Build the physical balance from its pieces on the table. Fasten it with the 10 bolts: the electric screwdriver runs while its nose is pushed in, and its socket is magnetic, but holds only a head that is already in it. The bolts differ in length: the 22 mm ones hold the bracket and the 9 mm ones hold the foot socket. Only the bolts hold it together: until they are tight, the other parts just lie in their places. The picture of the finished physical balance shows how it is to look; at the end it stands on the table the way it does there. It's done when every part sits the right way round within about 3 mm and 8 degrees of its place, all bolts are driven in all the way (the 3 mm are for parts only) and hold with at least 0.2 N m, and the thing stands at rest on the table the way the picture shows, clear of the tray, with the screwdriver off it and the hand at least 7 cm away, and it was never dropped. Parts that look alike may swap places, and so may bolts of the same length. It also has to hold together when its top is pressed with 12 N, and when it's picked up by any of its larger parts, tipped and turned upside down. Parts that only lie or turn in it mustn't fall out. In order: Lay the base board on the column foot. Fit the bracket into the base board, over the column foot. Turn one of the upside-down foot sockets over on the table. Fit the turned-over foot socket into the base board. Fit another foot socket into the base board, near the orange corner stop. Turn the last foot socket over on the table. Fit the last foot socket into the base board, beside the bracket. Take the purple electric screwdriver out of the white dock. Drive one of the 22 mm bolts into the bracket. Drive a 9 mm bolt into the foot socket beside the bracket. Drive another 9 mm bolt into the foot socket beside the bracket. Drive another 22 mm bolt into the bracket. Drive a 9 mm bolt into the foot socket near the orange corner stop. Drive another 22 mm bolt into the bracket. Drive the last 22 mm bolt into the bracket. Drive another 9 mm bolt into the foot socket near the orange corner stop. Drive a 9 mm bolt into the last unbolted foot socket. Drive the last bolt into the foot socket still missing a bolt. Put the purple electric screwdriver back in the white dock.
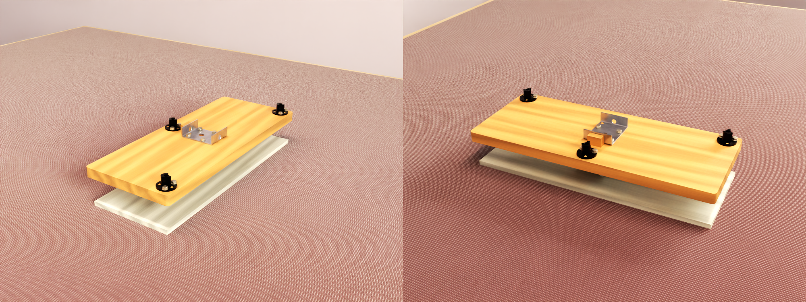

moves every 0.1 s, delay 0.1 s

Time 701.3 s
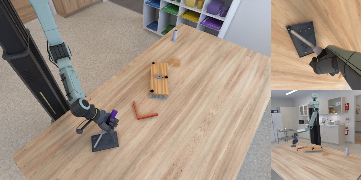C551 R478714349583537459495578562000t544575624i527549578m507548578r487545570e397647432

R498485483504513488500
R496485483504514489500
R495486483503514489500
R494486483503513488500r499506496
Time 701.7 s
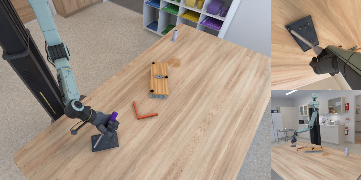C551 R477707341579525444522573565000t544575624i527549578m507548578r487545570e395648433

R492486483503513488500
R490487484503514489500
R489488484503514489500
R489489484503513488500
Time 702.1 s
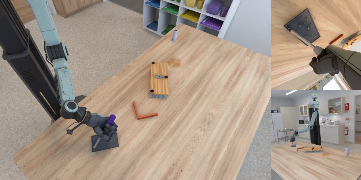C551 R473701332569515429548564560000t544575624i527549578m507548578r486545571e392649435

R487490485503513488500
R485491486503514489500
R485491486503514489500r500505495
R484492487503514488500
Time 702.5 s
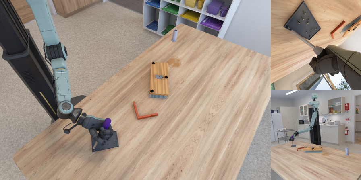C551 R467697325555508417570550551000t544575624i527549578m507548578r486545571e390650437

R483494488503513488500
R482495489503513489500
R481495490504514489500i501507492
R481495490504514488500
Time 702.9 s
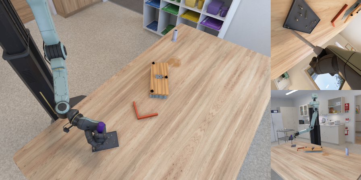C551 R458694319538504407587534537000t544575624i527549578m507548578r487545571e388651440

R481496490503514488500
R480497491503514489500
R479499493503513489500
R480501494503513489500
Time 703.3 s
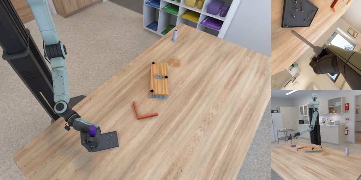C551 R449692314518504402597515519000t544575624i527549578m507548578r487545571e387651442

R484506497503510492500
R492512500502506496500
R497511501500503498500
R500505500
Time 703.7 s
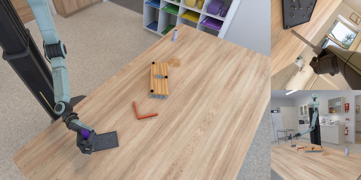C551 R442696313506505400600505506000t544575624i527549578m507548578r487545571e387651442

hold
R501499500501500500500
hold
hold
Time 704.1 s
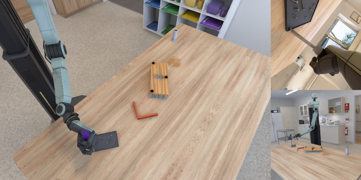C551 R442697312506505400600505506000t544575624i527549578m507548578r487545571e388651442

hold
hold
R500499500501500499500
Rm501508493
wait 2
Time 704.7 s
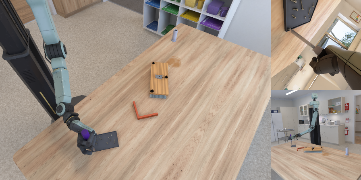C551 R442697312506505400600504506000t544575624i527549578m507548578r487545570e388651442

Rm500508494
hold
hold
hold
Rm499508494
hold
hold
hold
hold
hold
Rr499506496
hold
hold
hold
hold
Rm500508494
hold
hold
hold
hold
hold
hold
Rr500505495
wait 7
Rr499505496
R499500501501501500500
R498501502501506501500i500507492
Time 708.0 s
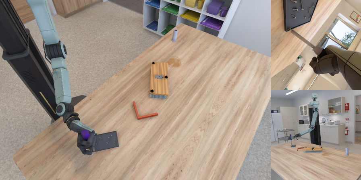C551 R442697312505505400600504505000t544575624i527549578m507548578r486545571e388651443

R497503502501510501500
R498506502501508500500
R499506501501503500500
R502503500501495500500
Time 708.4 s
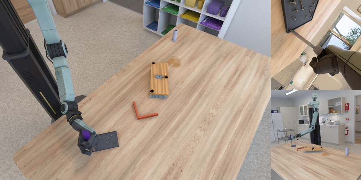C551 R441698313495506400600505495000t544575624i526549578m507548578r486545571e388652444

R505502499500489500500
R507502500500486500500i501507492m501508493
R508502501500484500500r500505495
R508502501500483500500
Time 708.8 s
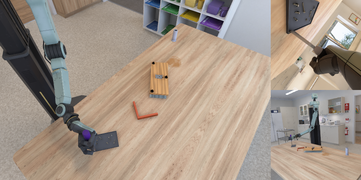C551 R445698313515506401599505515000t544575624i527549578m507548578r486545571e388650439

R508502502500483500500
R507502502500484500500
R505501502500485500500m500508494
R504500502500488500500
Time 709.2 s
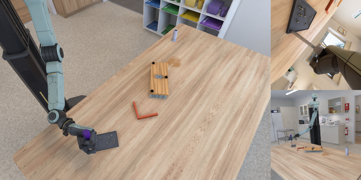C551 R449698314537506407593504538000t544575624i527549578m508548578r487545570e387647429

R502499502500493500500
R501496503500496500500m499508494
R502493504499497501500r500505496
R507494506497495504500
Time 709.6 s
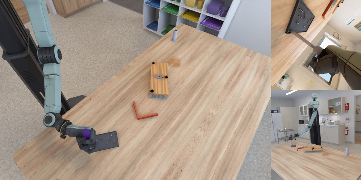C551 R450697315545505411589505545000t544575624i527549578m507548578r487545570e386646427

R513497510494491507500i501507492
R516499513492488509500
R517499514492488511500
R517500514493488511500
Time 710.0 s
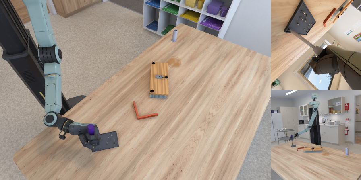C551 R457696321558502418579523556000t544575624i527549578m507548578r487545571e387646427

R516503515494488511500
R516504515494488512500
R517505515495488512500r499505496
R517506515496489512500
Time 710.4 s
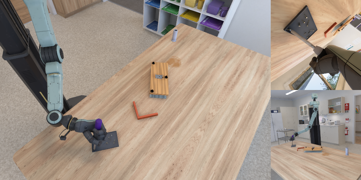C551 R465699329571505430563541566000t544575624i527549578m507548578r487545571e389646427

R516508516496489513500
R515509515496489514500m500508494
R514511514496489514500
R514511513496489514500
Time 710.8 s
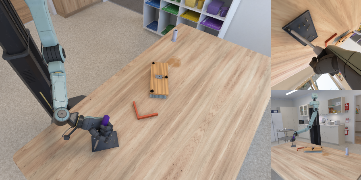C551 R472703336580515441541557571000t544575624i527549578m507548578r486545571e392646427

R513513514497490515500
R511514513498491515500
R510515512498491516500
R509515511498491516500
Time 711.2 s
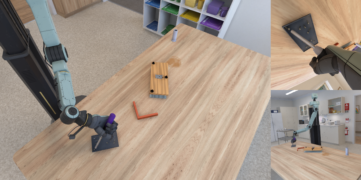C551 R477711342583530452517568572000t544575624i527549578m507548578r486545571e397645426

R508516510498492516500
R507517509498492517500
R506517509499493517500
R505518509499494517500
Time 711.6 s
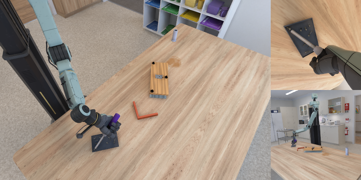C551 R480719347579547461491572569000t544575624i527549578m507548578r486545571e403642424

R504519509499494517500r500505496
R503512506500496512500
R501504502500498506500
hold
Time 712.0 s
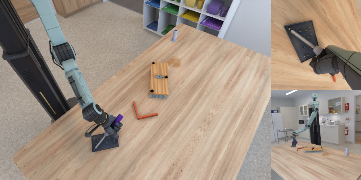C551 R482726349572559465475570567000t544575624i527549578m507548578r487545571e409639421

R499499501501500501500
hold
hold
R500499500500500501500
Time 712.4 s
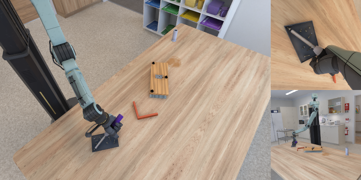C551 R481726350572560465475570567000t544575624i527549578m507548578r487545571e409639421

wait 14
Rr499504495
hold
hold
hold
hold
hold
hold
Rr500505496
hold
hold
hold
hold
hold
hold
hold
hold
hold
hold
hold
hold
R497500504500498501500
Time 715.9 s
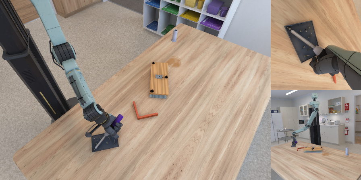C551 R481726349572560465475570567000t544575624i527549578m507548578r487545571e409639421

R493503510500492500500
R489504514500488500500
R488503513500487500500
R490503510500490500500
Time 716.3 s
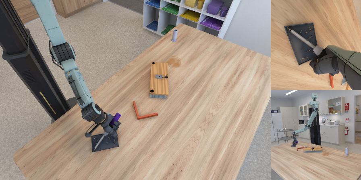C551 R478727354576560474466570563000t544575624i527549578m507548578r487545571e406641423

R494502503
R497501497501499500500
R498500495
R499499495499502497500
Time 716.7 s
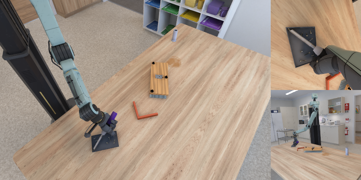C551 R476728355577560479462571560000t544575624i527549578m507548578r487545571e406641423

R499497495496505491500
R499494494493507487500
R499493495492507486500
R499493495492507486500m501508494
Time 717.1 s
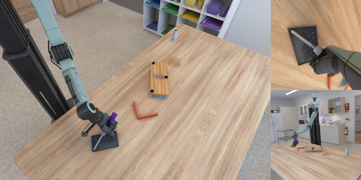C551 R476725353581548468475579556000t544575624i527549578m507548578r487545571e400646431

R499493494492507486500
R498493495492507485500
R498492495492507485500m500508494r499504496
R498492496492507486500
